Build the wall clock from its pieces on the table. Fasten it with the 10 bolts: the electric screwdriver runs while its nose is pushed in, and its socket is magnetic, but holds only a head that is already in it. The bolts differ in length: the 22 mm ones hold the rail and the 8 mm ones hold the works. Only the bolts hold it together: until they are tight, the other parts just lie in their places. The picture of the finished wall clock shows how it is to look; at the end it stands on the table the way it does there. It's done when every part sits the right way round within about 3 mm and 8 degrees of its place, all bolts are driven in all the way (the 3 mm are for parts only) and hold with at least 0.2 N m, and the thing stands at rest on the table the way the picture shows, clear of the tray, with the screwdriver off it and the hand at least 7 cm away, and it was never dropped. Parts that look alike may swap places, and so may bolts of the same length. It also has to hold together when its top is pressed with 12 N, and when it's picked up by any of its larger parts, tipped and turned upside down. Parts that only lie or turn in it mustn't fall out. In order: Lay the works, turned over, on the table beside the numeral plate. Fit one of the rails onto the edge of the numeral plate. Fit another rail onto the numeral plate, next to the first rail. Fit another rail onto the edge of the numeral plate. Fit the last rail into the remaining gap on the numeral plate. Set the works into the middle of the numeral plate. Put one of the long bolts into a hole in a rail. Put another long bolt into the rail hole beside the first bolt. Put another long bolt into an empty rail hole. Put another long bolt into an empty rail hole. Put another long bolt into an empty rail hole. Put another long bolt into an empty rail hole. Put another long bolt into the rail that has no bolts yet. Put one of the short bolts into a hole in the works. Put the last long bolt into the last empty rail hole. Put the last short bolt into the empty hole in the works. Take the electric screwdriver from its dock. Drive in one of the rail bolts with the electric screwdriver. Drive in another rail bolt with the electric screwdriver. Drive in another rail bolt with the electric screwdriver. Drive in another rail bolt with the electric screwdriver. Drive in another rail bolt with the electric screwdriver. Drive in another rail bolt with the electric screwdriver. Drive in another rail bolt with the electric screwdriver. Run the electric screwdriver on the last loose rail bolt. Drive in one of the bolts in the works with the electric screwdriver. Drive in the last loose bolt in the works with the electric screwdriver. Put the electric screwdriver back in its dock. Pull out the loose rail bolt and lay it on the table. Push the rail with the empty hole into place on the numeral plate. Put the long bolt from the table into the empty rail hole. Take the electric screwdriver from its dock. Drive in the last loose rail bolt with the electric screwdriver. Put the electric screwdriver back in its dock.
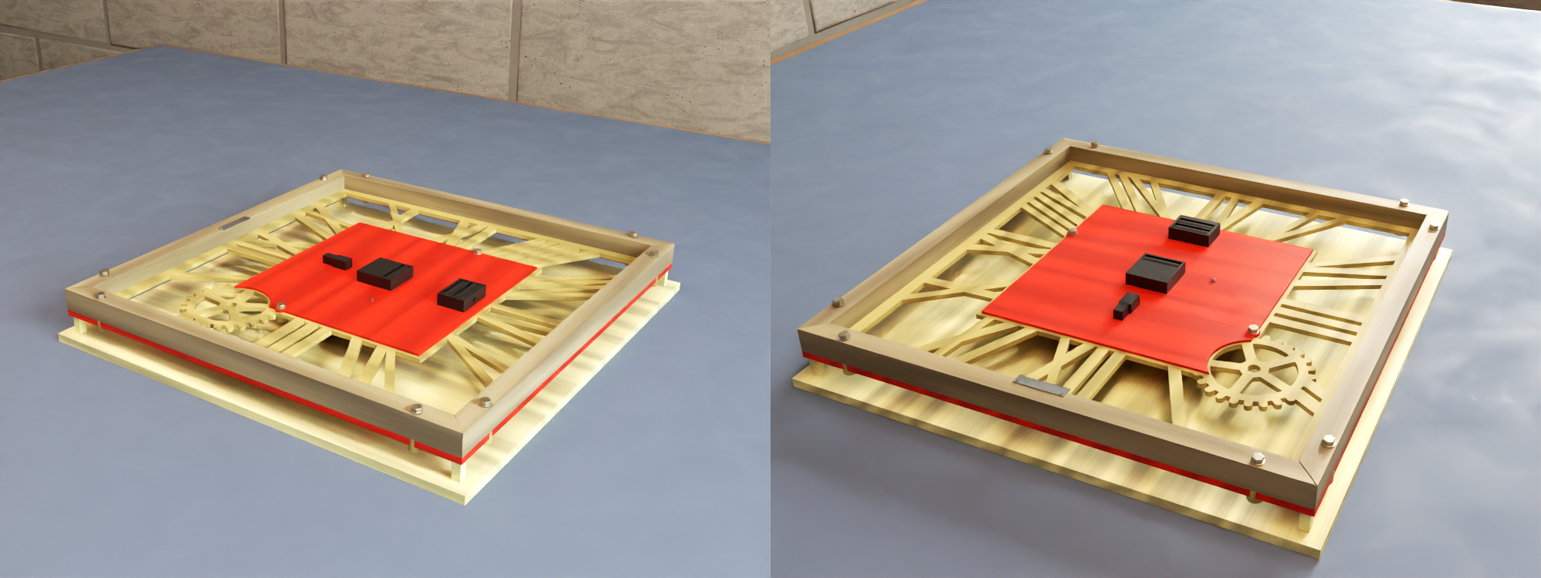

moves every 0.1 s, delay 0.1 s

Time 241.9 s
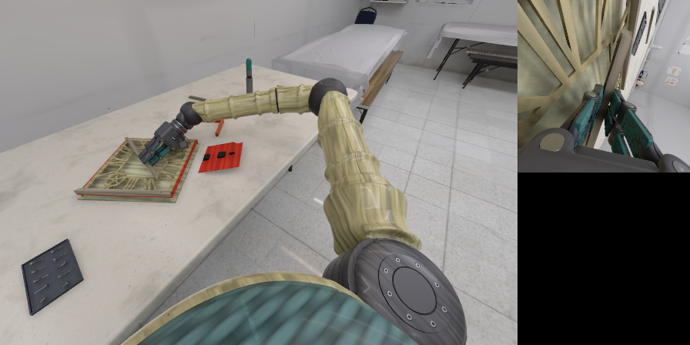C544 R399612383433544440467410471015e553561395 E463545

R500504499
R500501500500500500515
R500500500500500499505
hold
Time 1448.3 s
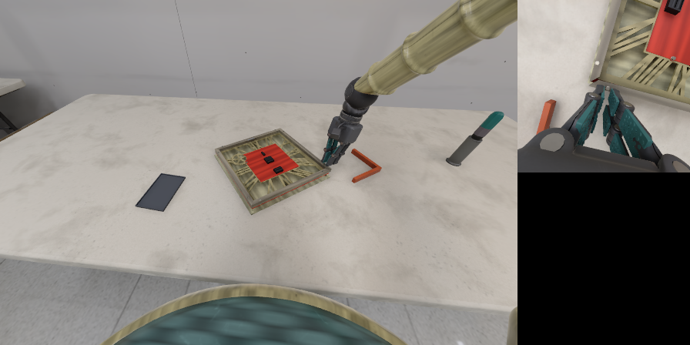C544 R564608380486599493453500588010e589469298 E506544

hold
hold
hold
hold
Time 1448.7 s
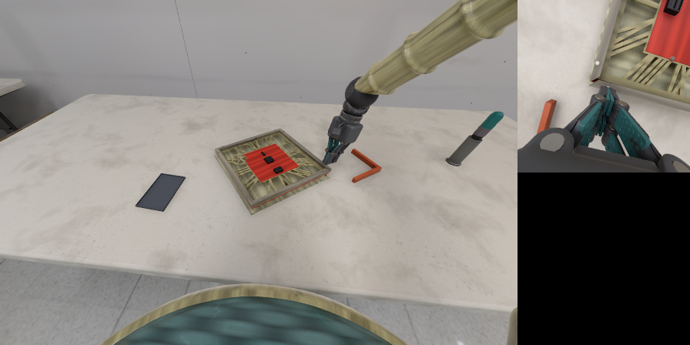C544 R564607380486599493453500588000e589469298 E506544

hold
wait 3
Re468492503
hold
hold
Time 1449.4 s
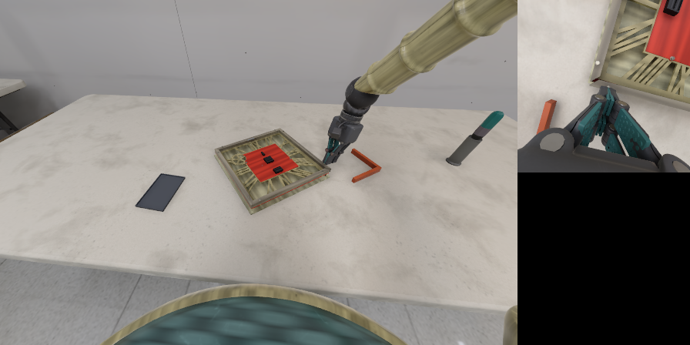C544 R565608380486599493453500588000e583467298 E506544

R500502500
hold
hold
hold
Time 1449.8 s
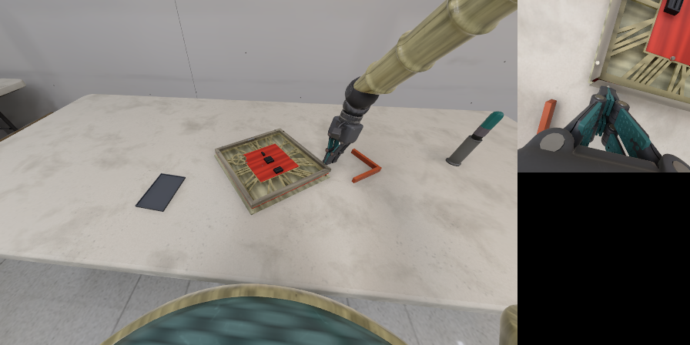C544 R565608380486599493453500588000e582467298 E506544

hold
hold
hold
hold
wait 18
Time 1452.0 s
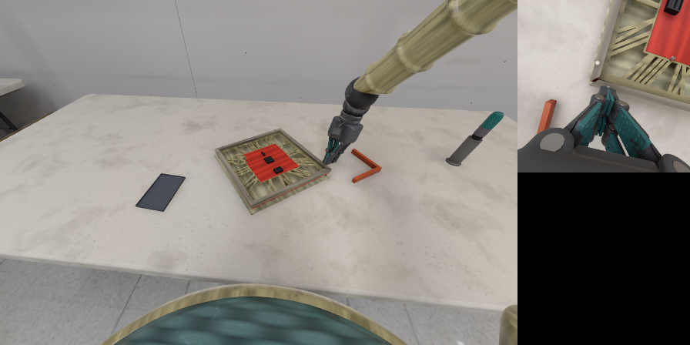C544 R565608380486599493453500588000e582467298 E506544

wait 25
R499501499500500500514
R499499499500500499505
R499497500501500498500
R499497500503500495500
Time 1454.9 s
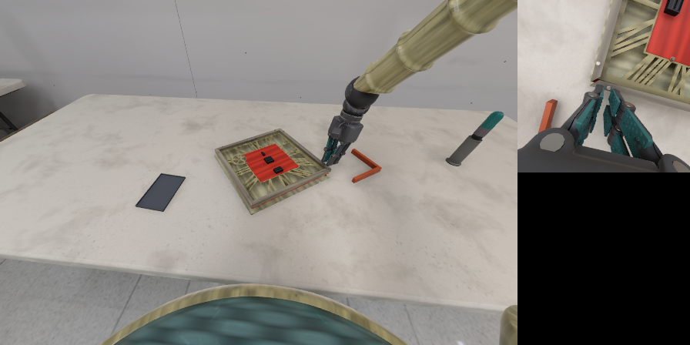C544 R564607380487599493453500588011e580466298 E506544

R499496500505500492500
R498496499505500491500
R498496500504500492500
hold
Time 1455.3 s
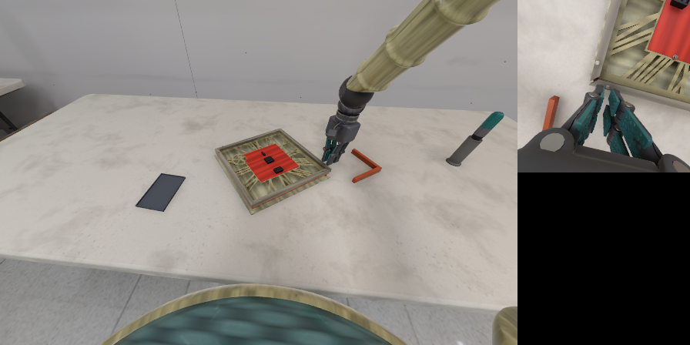C544 R564605380499600500453500588011e568462296 E506544

R500500500501500499500
R500500500
hold
hold
